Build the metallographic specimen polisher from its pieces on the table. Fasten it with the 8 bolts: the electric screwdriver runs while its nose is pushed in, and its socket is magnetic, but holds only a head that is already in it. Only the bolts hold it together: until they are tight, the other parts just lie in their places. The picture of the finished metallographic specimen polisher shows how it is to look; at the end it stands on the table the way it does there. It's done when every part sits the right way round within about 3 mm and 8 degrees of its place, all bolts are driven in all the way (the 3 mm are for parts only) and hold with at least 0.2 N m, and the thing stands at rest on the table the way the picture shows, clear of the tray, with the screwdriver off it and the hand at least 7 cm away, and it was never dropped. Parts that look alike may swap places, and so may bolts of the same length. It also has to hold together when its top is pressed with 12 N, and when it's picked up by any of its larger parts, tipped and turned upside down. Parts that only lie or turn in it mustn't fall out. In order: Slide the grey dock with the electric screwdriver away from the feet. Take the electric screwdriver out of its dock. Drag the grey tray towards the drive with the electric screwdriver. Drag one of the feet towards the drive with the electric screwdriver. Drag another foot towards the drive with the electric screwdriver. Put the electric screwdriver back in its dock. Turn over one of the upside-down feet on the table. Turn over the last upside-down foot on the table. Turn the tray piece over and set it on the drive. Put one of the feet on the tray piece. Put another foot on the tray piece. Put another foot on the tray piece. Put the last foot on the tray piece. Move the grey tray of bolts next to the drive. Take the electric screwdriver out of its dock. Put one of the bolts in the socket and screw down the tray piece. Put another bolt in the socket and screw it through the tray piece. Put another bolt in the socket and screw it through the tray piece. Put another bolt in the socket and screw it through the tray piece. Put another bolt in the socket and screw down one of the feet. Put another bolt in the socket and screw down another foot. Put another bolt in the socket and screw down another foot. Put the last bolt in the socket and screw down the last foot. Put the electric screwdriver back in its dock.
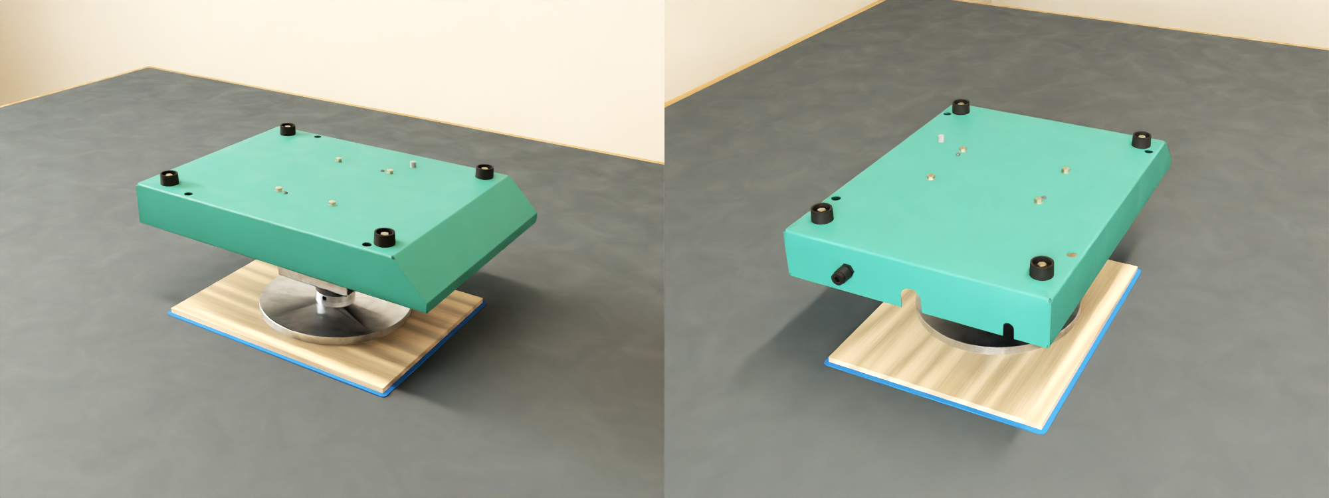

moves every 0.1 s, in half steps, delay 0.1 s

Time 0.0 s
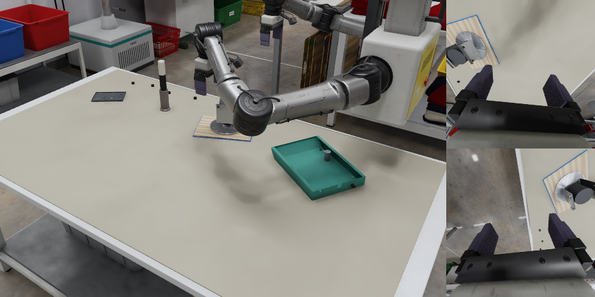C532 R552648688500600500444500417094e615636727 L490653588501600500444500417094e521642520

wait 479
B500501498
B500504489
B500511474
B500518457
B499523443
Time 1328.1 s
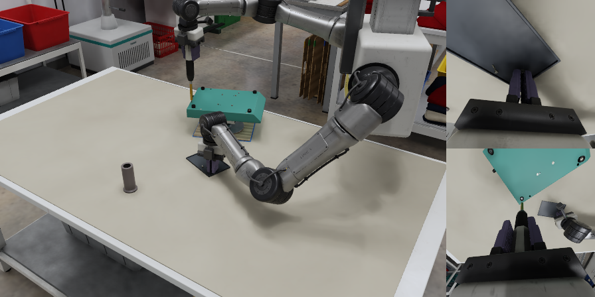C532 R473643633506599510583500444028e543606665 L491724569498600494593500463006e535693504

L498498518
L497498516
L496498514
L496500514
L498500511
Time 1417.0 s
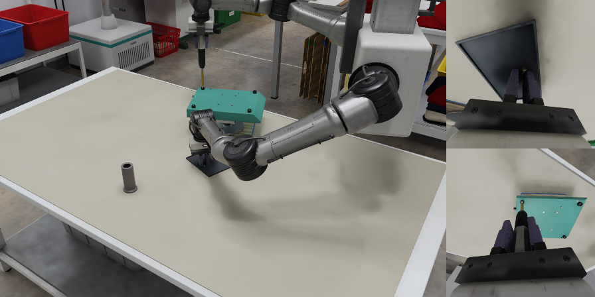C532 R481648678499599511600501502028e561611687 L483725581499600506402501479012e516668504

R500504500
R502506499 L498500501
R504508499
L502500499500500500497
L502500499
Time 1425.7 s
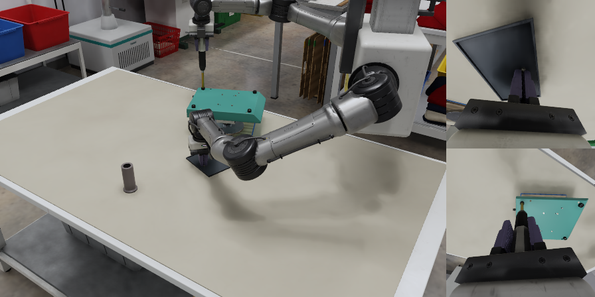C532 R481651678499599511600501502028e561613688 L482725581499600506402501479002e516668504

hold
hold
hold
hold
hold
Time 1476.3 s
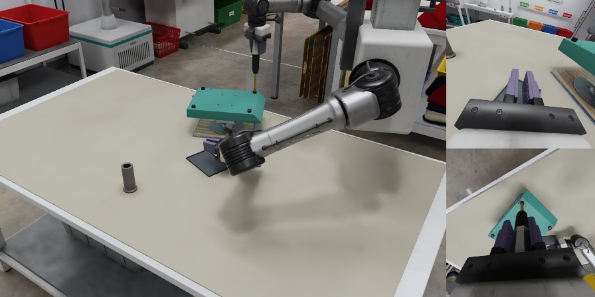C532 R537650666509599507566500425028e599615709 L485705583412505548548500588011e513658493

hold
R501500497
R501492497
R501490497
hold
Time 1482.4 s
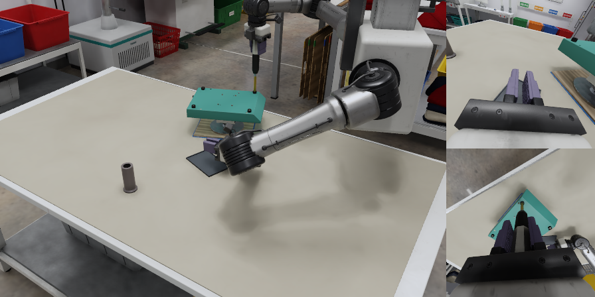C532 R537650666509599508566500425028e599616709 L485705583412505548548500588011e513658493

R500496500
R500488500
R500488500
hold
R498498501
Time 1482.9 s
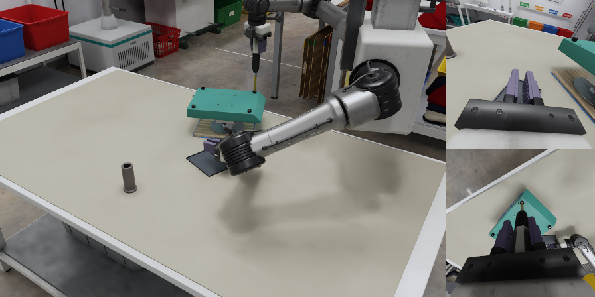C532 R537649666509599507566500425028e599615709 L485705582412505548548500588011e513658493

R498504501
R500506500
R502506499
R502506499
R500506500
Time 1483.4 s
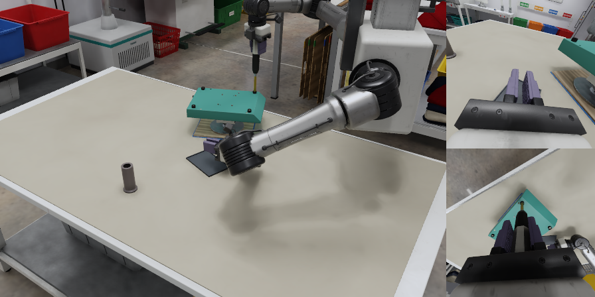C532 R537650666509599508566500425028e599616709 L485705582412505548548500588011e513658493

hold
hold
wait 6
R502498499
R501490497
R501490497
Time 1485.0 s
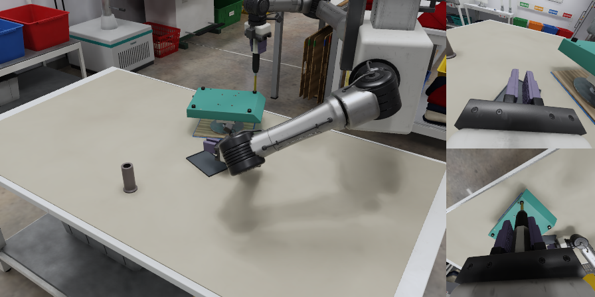C532 R537649666509599507566500425028e599616709 L485705582412505548548500588011e513658493

R502510499
R500512500
hold
hold
hold
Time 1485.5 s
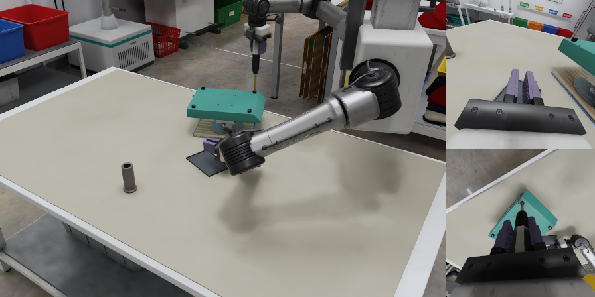C532 R537650666509599507566500425028e600616709 L485705583412505548548500588011e513658493

hold
hold
hold
hold
hold
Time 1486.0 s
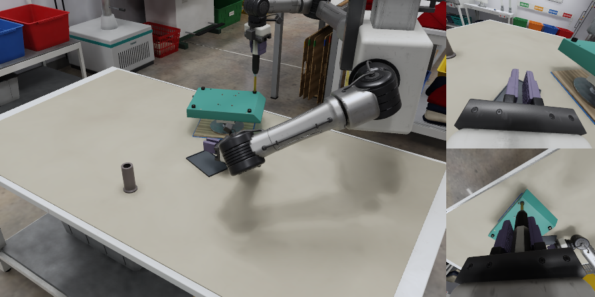C532 R537651666509599507566500425028e600616709 L485705583412505548548500588011e513658493

hold
hold
hold
hold
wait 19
R502500499
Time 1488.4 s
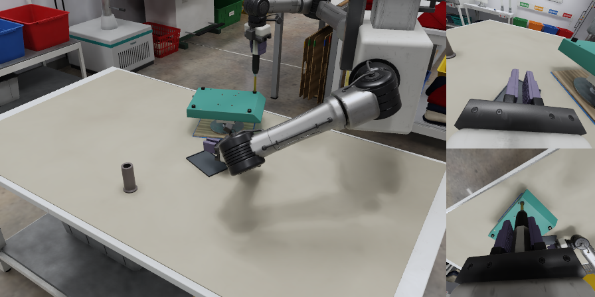C532 R537651666509599507566500425028e600616709 L485705583412505548548500588011e513658493

R500490500
R500490500
hold
hold
R500500500
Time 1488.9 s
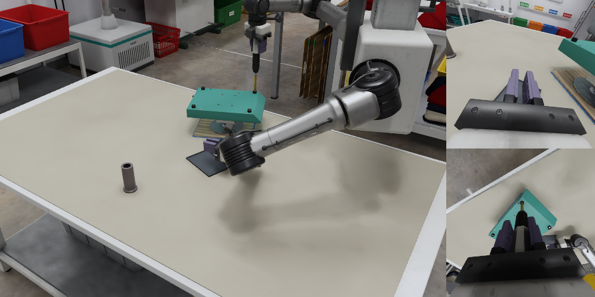C532 R537649666509599507566500425028e599616709 L485705582412505548548500588011e513658493

R500504500
R500506500
R501508502
R498512501
hold
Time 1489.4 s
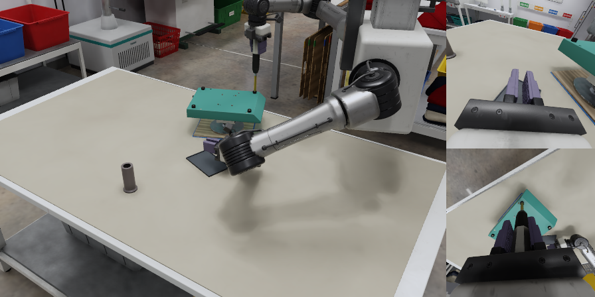C532 R537650666509599507566500425028e600616709 L485705583412505548548500588011e513658493

R500508500
hold
hold
hold
hold
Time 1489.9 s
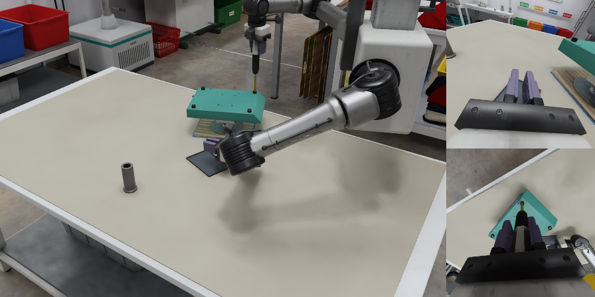C532 R537651666509599507566500425028e599616709 L485705583412505548548500588011e513658493

hold
hold
hold
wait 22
R500500500
R500494500
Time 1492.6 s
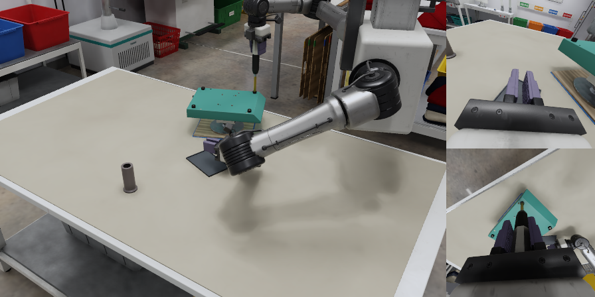C532 R537651666509599507566500425028e600616709 L485705583412505548548500588011e513658493

R500490500
R500486500
R500482500e499486498
R500484500
R499484498
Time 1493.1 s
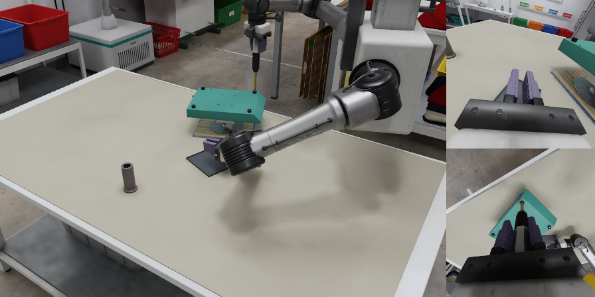C532 R537648666509599507566500425028e599615709 L485705582412505548548500588011e512658493

R499484496
R494484496
R492484496
R494490496
R499496498
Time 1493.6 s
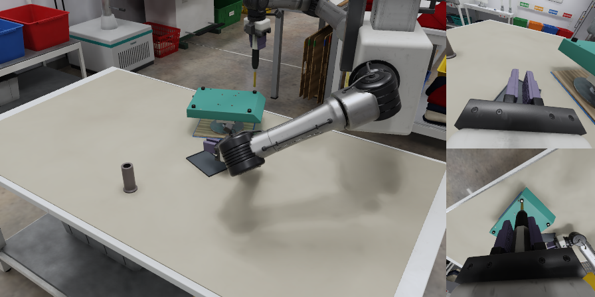C532 R537645665509599507566500425028e598613708 L485705582412505548548500588011e512658493

hold
hold
hold
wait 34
R501504504
R503510508
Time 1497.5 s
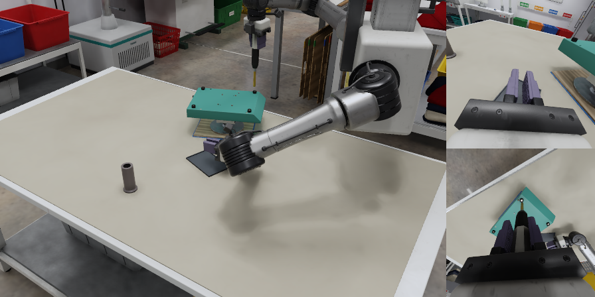C532 R536644665509599507566500425028e598613708 L485705582412505548548500588011e512658493

R503512508
R502512506
R501508502
R498506501
hold
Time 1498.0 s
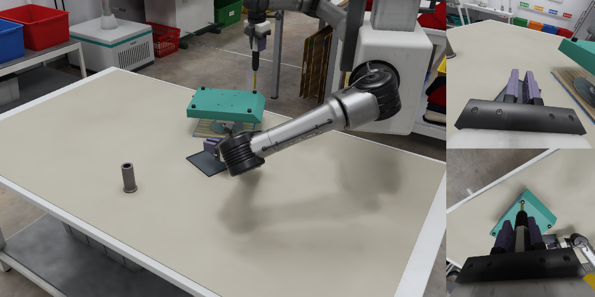C532 R537648666509599507566500424028e599614709 L485705582412505548548500588011e512658493

R500502500
R500500500
R500502500
hold
R499502498
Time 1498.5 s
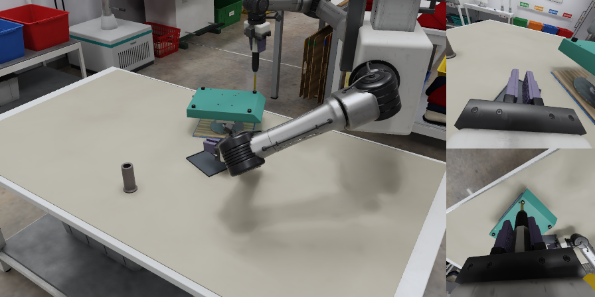C532 R537649666509599507566500425028e599615709 L485705582412505548548500588011e512658493

hold
R500500500
hold
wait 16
R501500497
hold
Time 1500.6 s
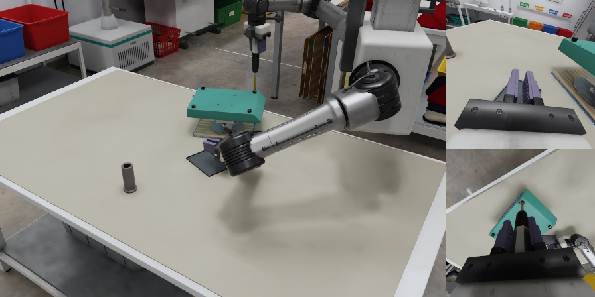C532 R537649666509599507566500425028e599615709 L485705582412505548548500588011e512658493

R500504500
R500506500
R500508500
R500510500
R500510500
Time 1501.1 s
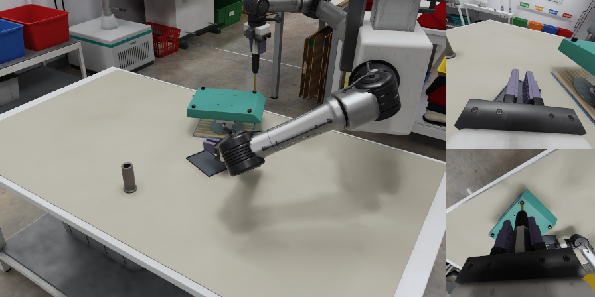C532 R537650666509599507566500425028e599615709 L485705583412505548548500588011e512658493

hold
hold
hold
hold
hold
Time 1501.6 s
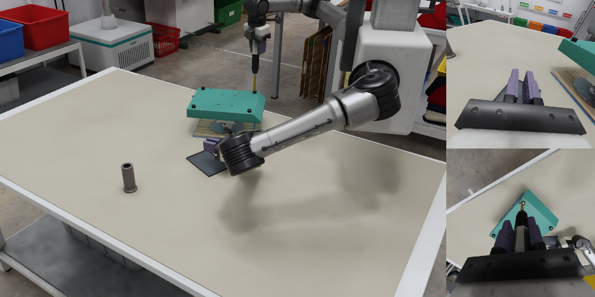C532 R537650666509599509566501424028e599615709 L485705583412505548548500588011e512658493

hold
hold
hold
R500500500
R500492500
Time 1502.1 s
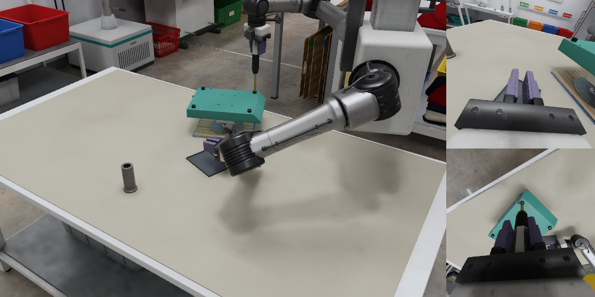C532 R537651666509599508566500425028e599615709 L485705583412505548548500588011e512658493

R500492500
hold
R500498500
R498502501
R500506500
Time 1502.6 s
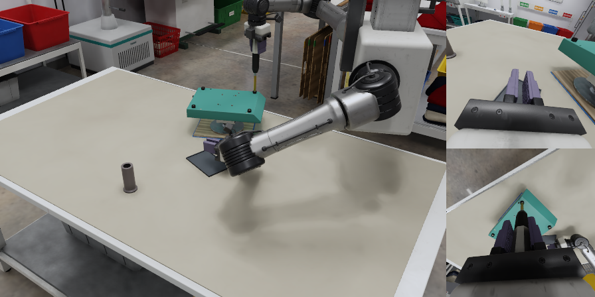C532 R537650666509599507566500425028e599615709 L485705582412505548548500588011e512658493

R501506502
R501510502
R500512500
R500510500
hold
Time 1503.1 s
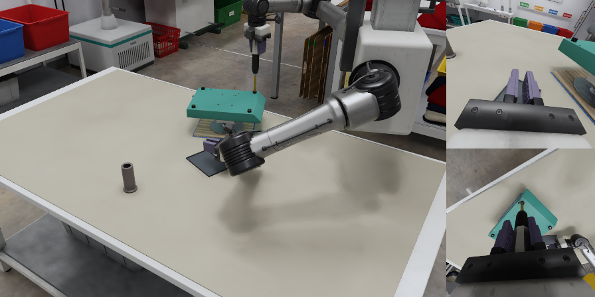C532 R537651666509599507566500424028e599616709 L485705583412505548548500588011e512658493

hold
hold
hold
hold
hold
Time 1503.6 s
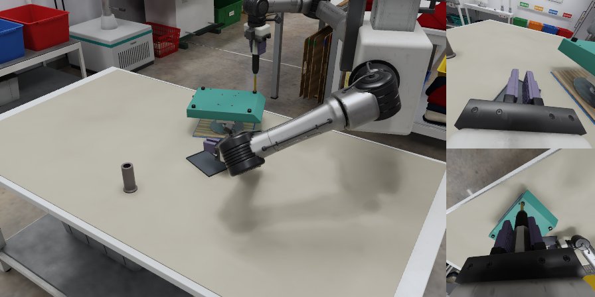C532 R537651666509599508566500425028e599616709 L485705583412505548548500588011e512658493

hold
hold
hold
hold
hold
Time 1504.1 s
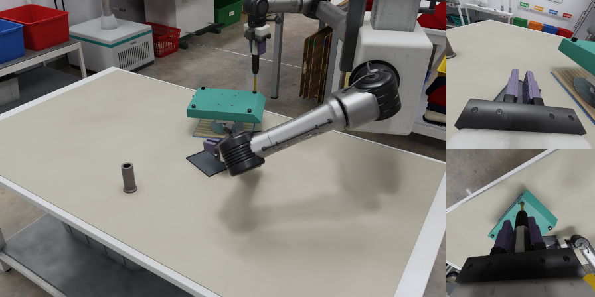C532 R537651666509599507566499425028e599616709 L485705583412505548548500588011e512658493

hold
hold
hold
hold
hold
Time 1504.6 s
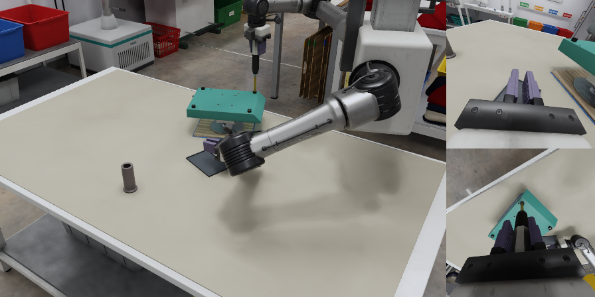C532 R537651666509599507566499425028e599616709 L485705582412505548548500588011e512658493

hold
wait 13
R500506500
R500508500
hold
hold
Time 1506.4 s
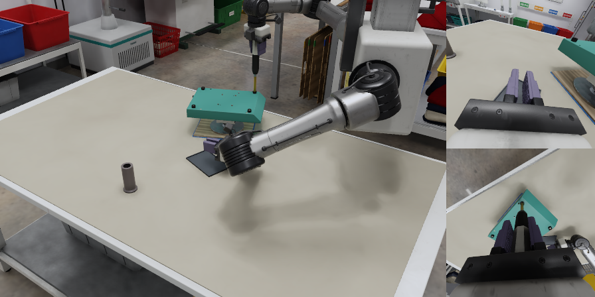C532 R537651666509599507566499425028e599616709 L485705583412505548548500588011e512658493

hold
R499508498
hold
hold
hold
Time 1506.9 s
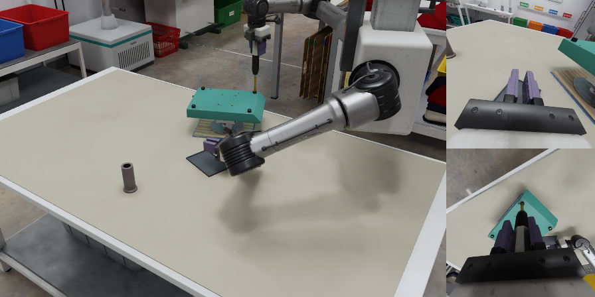C532 R537651666509599507566499425028e599616709 L485705583412505548548500588011e512658493

R499508498
hold
hold
R500506500
hold
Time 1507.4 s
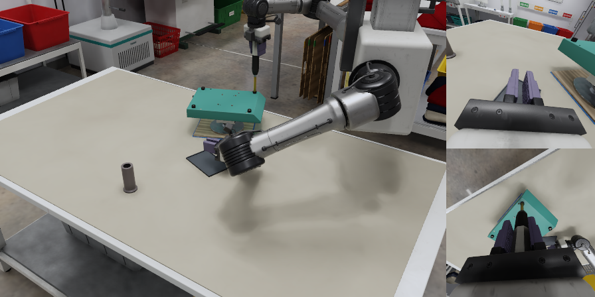C532 R537652666509599508566500425028e599616709 L485705583412505548548500588011e512658493

hold
hold
hold
hold
R499508498
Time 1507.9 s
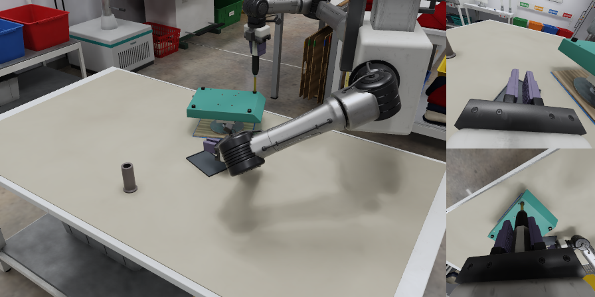C532 R537652666509599507566499425028e599616709 L485705583412505548548500588011e512658493

hold
hold
R499508498
hold
hold
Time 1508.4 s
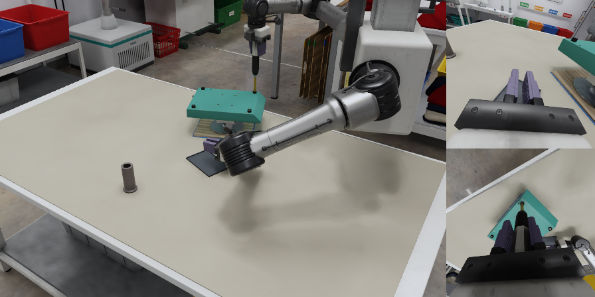C532 R537652666509599508566500425028e599616709 L485705583412505548548500588011e512658493

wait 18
R499504498
R499496498
R499488498
R499482498
R500464500
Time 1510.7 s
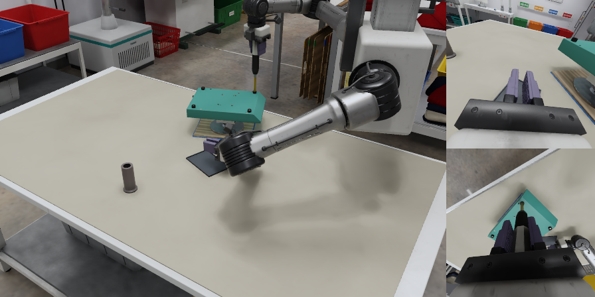C532 R537651666509599508566500425028e599616709 L485705582412505548548500588011e512658493

R501446502
R501444502
R499454503
R499468503
Re500488500
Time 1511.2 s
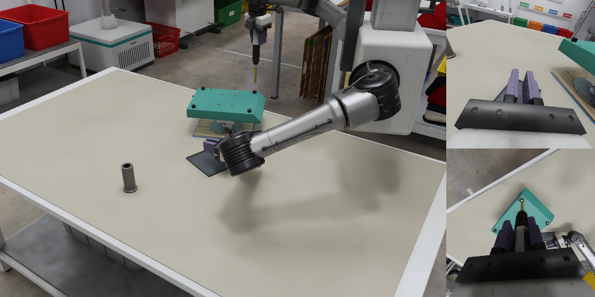C532 R537640666509599507566500425028e598612708 L485705582412505548548500588011e512658493

R500496500
hold
hold
hold
hold
